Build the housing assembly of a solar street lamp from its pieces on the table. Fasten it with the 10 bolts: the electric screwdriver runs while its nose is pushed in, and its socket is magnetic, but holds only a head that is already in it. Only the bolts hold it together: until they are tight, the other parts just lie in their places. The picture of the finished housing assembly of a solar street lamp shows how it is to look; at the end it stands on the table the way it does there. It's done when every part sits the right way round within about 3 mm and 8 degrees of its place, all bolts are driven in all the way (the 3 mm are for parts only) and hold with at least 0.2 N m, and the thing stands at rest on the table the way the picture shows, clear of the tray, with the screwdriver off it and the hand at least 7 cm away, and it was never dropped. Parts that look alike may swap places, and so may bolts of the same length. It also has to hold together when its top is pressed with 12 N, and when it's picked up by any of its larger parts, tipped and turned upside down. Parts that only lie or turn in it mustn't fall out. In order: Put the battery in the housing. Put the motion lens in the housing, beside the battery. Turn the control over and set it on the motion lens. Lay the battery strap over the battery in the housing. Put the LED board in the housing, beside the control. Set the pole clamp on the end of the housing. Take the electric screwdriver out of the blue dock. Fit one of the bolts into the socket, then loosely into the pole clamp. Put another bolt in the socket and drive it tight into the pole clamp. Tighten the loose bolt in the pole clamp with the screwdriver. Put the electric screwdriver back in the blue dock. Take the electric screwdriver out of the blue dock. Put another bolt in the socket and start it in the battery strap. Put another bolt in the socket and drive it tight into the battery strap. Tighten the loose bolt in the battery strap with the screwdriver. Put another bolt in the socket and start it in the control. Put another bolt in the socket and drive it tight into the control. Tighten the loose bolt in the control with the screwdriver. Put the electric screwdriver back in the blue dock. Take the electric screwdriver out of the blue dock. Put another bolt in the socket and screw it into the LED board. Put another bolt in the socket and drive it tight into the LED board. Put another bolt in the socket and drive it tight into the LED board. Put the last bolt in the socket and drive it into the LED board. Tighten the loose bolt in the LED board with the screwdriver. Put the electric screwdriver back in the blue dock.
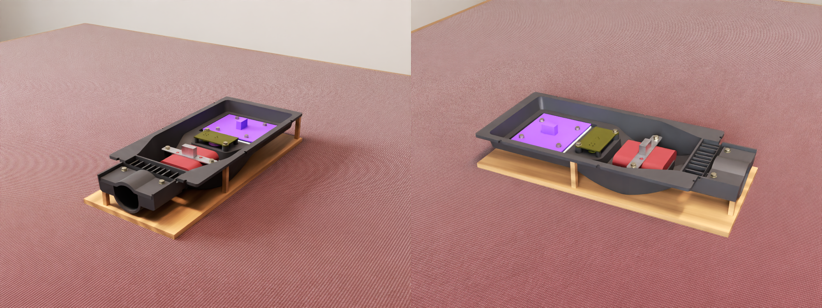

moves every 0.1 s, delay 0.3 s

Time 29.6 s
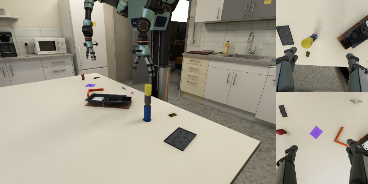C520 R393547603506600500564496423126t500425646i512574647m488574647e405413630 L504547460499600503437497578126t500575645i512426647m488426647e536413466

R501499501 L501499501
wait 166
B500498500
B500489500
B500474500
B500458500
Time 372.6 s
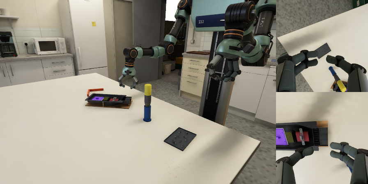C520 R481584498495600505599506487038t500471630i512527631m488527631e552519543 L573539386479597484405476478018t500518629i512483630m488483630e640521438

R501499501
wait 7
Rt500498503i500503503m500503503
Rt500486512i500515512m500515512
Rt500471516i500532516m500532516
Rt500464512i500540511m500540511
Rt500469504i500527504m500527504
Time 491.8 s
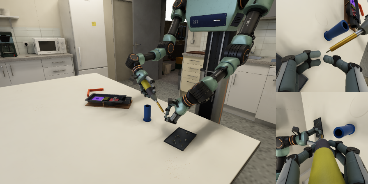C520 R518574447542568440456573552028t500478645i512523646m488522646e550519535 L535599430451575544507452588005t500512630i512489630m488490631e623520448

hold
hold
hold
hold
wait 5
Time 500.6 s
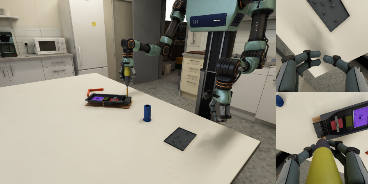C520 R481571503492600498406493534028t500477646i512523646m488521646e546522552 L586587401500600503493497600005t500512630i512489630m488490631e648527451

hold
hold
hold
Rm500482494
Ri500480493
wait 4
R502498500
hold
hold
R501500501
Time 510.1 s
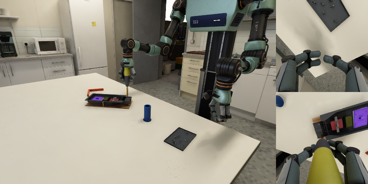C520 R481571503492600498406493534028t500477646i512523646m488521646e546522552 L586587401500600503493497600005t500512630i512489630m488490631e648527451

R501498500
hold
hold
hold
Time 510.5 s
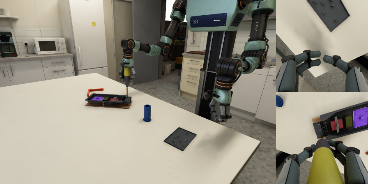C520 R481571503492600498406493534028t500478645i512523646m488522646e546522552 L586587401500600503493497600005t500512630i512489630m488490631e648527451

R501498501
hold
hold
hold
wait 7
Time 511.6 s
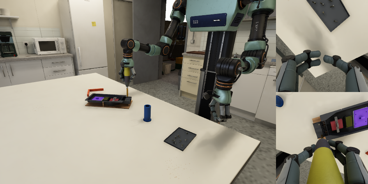C520 R481571503492600498406493534028t500478646i512523646m488522646e546522552 L586587401500600503493497600005t500512630i512489630m488490631e648527451

R501497501
R501496501
R501496500
R501496500
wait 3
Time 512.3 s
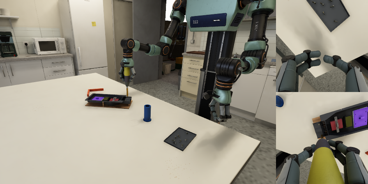C520 R481571503492600498406493534028t500478646i512523646m488522646e546522552 L586587401500600503493497600005t500512630i512489630m488490631e648527451

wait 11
R501498501
R500499501
R500500501
R501500501
R501500501
hold
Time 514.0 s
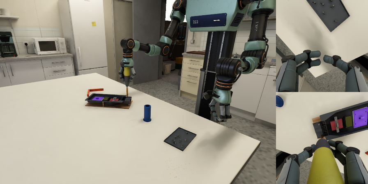C520 R481571503492600498406493534028t500478646i512523646m488522646e546522552 L586587401500600503493497600005t500512630i512489630m488490631e648527451

R501501501
R501498501
hold
hold
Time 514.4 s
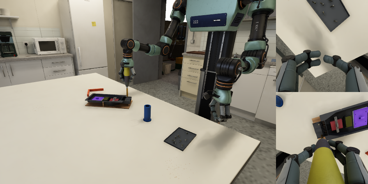C520 R481571503492600498406493534028t500478645i512523646m488522646e546522552 L586587401500600503493497600005t500512630i512489630m488490631e648527451

hold
R501498500
hold
hold
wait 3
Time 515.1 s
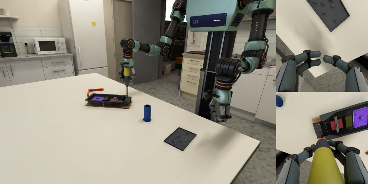C520 R481571503492600498406493534028t500478645i512523646m488522646e546522552 L586587401500600503493497600005t500512630i512489630m488490631e648527451

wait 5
R501497501
R501496501
R501495501
hold
hold
hold
hold
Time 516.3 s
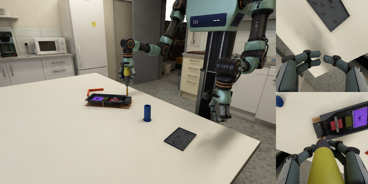C520 R481571503492600498406493534028t500478645i512523646m488522646e546522552 L586587401500600503493497600005t500512630i512489630m488490631e648527451

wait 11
R501498501
R501499501
R501500501
R501500500
R501500500
R501500500
hold
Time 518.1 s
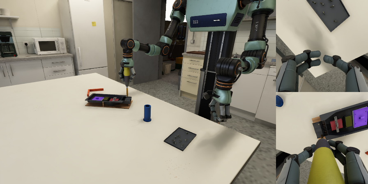C520 R481571503492600498406493534028t500478645i512523646m488522646e546522552 L586587401500600503493497600005t500512630i512489630m488490631e648527451

R501498501
hold
hold
hold
hold
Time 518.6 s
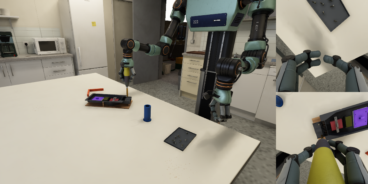C520 R481571503492600498406493534028t500478645i512523646m488522646e546522552 L586587401500600503493497600005t500512630i512489630m488490631e648527451

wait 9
R501495500
R501492501
R500490500
R500490500
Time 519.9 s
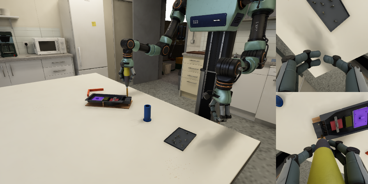C520 R481571503492600498406493534028t500478645i512523646m488522646e546522552 L586587401500600503493497600005t500512630i512489630m488490631e648527451

hold
R501495500
hold
hold
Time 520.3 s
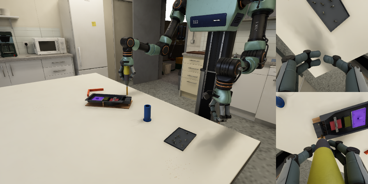C520 R481568503492600498406493534028t500478645i512523646m488522646e545521552 L586587401500600503493497600005t500512630i512489630m488490631e648527451

hold
hold
hold
hold
R501498501
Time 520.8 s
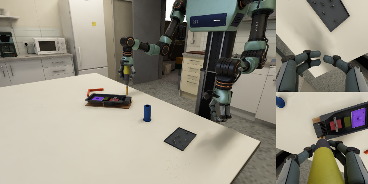C520 R481568503492600498406493534028t500478645i512523646m488522646e545521552 L586587401500600503493497600005t500512630i512489630m488490631e648527451

hold
hold
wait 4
R501500500
R501503500
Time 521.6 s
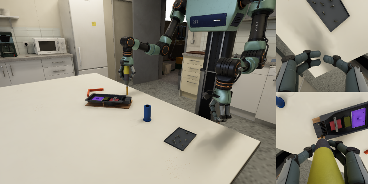C520 R481568503492600498406493534028t500478645i512523646m488522646e545521552 L586587401500600503493497600005t500512630i512489630m488490631e648527451

R502504500
R502503501
R502502501
R501500501
R501499501
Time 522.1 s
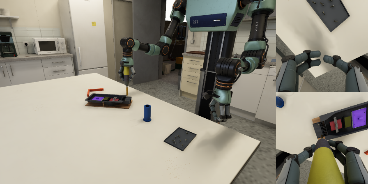C520 R481570503492600498406493534028t500478645i512523646m488522646e545521552 L586587401500600503493497600005t500512630i512489630m488490631e648527451

R501499501
R501500501
R501500500
R501501500
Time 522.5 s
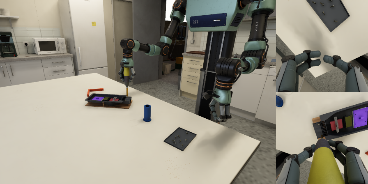C520 R481571503492600498406493534028t500478645i512523646m488522646e546521552 L586587401500600503493497600005t500512630i512489630m488490631e648527451

R501498501
Rt500524490
hold
hold
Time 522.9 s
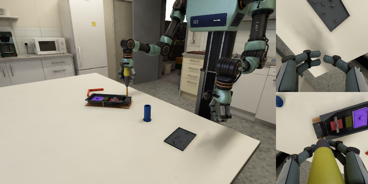C520 R481571503492600498406493534028t500478645i512523646m488522646e546521552 L586587401500600503493497600005t500512630i512489630m488490631e648527451

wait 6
R501498500
hold
hold
hold
hold
R501497501
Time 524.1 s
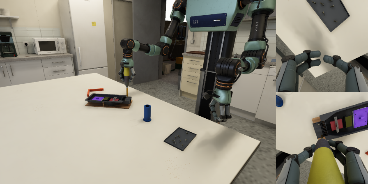C520 R481571503492600498406493534028t500478645i512523646m488522646e546521552 L586587401500600503493497600005t500512630i512489630m488490631e648527451

R501496501
R501495501
hold
hold
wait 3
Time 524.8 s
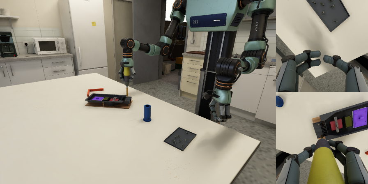C520 R481570503492600498406493534028t500478645i512523646m488522646e546521552 L586587401500600503493497600005t500512630i512489630m488490631e648527451

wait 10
R500498500
R500499500
R501500500
R501500500
R501500500
R501499500
R502499501
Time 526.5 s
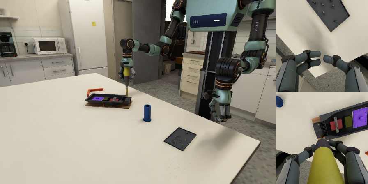C520 R481571503492600498406493534028t500478645i512523646m488522646e545521552 L586587401500600503493497600005t500512630i512489630m488490631e648527451

R501499501
hold
hold
R501498501
